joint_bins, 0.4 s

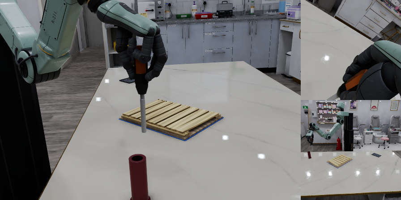R joints -13 46 94 20 -107 -21, 702 230 290, 0 0 -100, 70 72 0, 19, tips 20 37 148, 31 72 149, 8 77 149, -14 51 67. Torso joints 587. Base. Camera 1287 -96 445, -82 48 -32, 52 85 -5

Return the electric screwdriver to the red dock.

146 141 96 136 143 111 9 128 128 128 128 128 128 128 128 128 128 128 128 128 128 128 128
